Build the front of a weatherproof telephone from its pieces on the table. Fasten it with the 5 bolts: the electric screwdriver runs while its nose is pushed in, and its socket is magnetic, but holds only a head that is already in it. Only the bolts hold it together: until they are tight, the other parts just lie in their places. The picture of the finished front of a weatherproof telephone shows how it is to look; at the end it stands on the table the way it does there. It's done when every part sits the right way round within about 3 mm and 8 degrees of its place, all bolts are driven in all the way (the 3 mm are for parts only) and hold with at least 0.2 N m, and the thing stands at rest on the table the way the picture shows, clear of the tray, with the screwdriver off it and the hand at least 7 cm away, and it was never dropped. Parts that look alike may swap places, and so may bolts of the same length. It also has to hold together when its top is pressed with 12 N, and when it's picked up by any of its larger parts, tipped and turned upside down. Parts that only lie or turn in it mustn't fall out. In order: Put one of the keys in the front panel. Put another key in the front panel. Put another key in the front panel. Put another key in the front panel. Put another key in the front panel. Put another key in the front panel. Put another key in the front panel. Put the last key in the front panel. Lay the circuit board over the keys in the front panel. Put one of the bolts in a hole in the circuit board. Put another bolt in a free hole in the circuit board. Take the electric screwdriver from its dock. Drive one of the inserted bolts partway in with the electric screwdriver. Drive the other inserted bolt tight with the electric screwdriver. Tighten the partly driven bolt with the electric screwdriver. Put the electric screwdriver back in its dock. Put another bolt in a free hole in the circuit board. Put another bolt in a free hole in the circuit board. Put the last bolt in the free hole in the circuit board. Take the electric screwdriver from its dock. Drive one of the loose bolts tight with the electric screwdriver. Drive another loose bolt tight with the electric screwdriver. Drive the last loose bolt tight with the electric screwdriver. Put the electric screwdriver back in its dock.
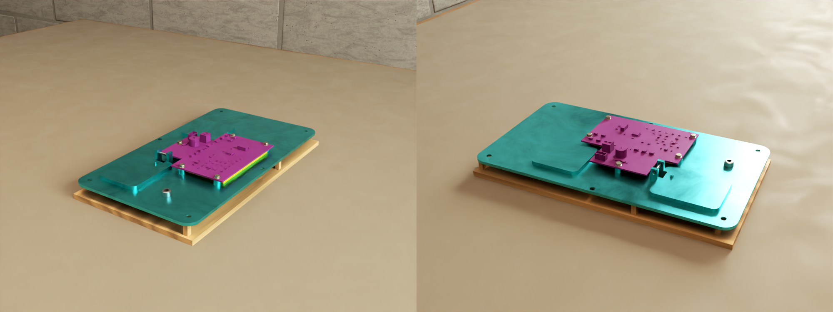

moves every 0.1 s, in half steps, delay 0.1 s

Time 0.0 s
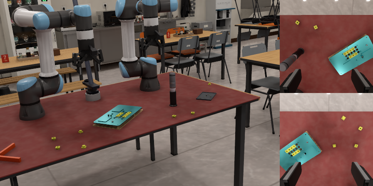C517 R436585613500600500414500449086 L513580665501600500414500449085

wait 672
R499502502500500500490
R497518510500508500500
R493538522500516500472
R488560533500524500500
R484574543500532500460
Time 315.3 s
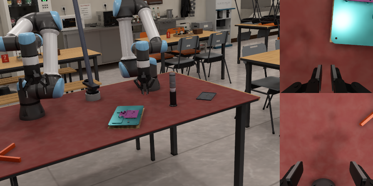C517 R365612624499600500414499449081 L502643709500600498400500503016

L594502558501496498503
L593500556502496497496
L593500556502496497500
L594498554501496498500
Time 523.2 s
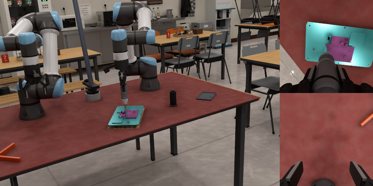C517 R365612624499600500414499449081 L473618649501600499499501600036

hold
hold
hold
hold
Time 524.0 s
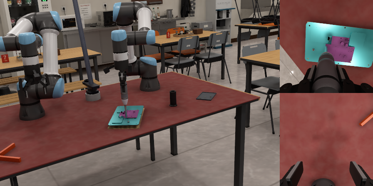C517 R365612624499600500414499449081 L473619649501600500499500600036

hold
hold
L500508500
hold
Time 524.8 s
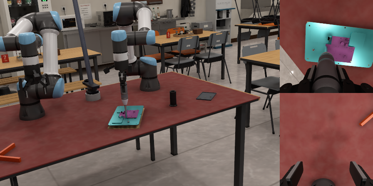C517 R365612624499600500414499449081 L473619648501600500499500600036

L500508500
hold
hold
hold
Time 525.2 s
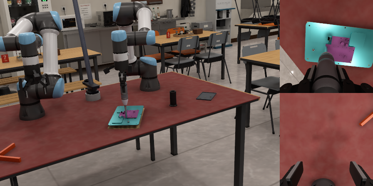C517 R365612624499600500414499449081 L473619648501600500499500600036

hold
L500508500
hold
hold
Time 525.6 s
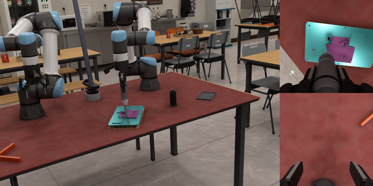C517 R365612624499600500414499449081 L473620648501600500499500600036

hold
hold
hold
hold
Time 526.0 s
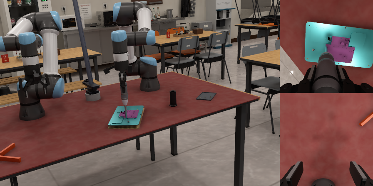C517 R365612624499600500414499449081 L473620648501600500499500600036

hold
hold
hold
hold
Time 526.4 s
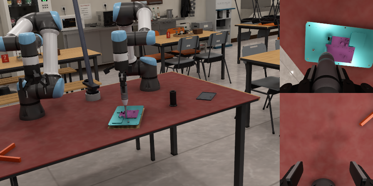C517 R365612624499600500414499449081 L473620648501600500499500600036

hold
hold
hold
hold
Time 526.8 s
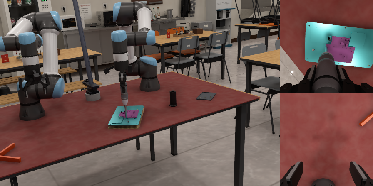C517 R365612624499600500414499449081 L473620648501600500499500600036

L500504500
L500492500
L500478503
L503464510
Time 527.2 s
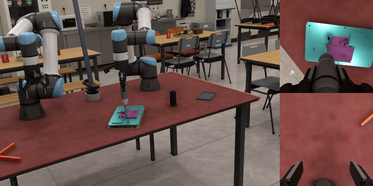C517 R365612624499600500414499449081 L473618649501600500499500600036

L511456523
L527474547
L539494568
L541502577
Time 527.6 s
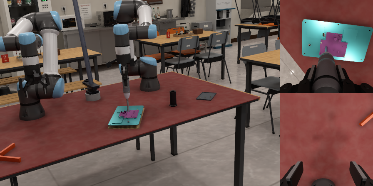C517 R365612624499600500414499449081 L477612656501600499499501600036

L536498576
L530498561
L521498545
L516498529
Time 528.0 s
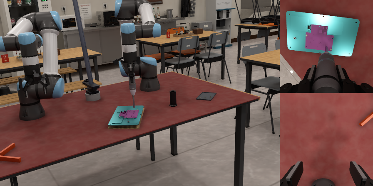C517 R365612624499600500414499449081 L484613671501600499499501600036

L510496517
hold
hold
L500498500
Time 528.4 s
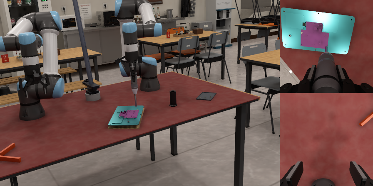C517 R365612624499600500414499449081 L486613674501600499499501600036

hold
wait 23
L502504501
L506516502
L507520500
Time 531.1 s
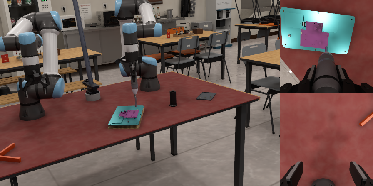C517 R365612624499600500414499449081 L486614674501600499499501600036

L506516499
L504510501
L502508501
L500504500
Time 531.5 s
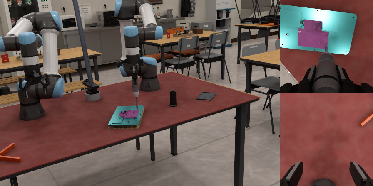C517 R365612624499600500414499449081 L487618674501600499499501600036

L500504500
L502506501
L502508501
L500508500
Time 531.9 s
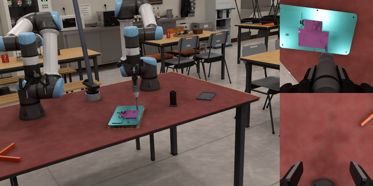C517 R365612624499600500414499449081 L487618674501600499499501600036

L500510500
L500510500
L500508500
hold
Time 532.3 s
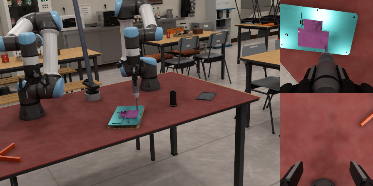C517 R365612624499600500414499449081 L487619674501600499499501600036

hold
hold
L502508501
hold
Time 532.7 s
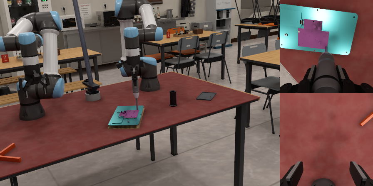C517 R365612624499600500414499449081 L487619674501600499499501600036

hold
hold
hold
L499508502
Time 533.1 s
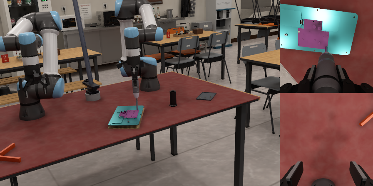C517 R365612624499600500414499449081 L487619674501600499499501600036

hold
hold
hold
L500508500
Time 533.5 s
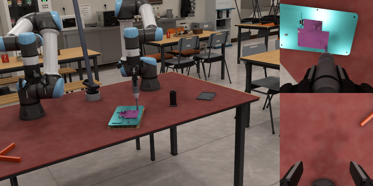C517 R365612624499600500414499449081 L487619674501600499499501600036

hold
hold
hold
hold
